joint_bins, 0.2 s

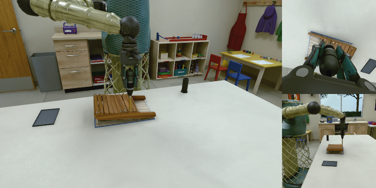R joints 96 26 77 98 94 79 -119, 739 14 217, 0 0 -100, 18 -98 0, 35. Torso joints 707. Base. Camera 1463 4 517, -89 8 -45, 8 100 2

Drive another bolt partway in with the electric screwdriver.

128 129 128 129 128 128 128 58 128 128 128 128
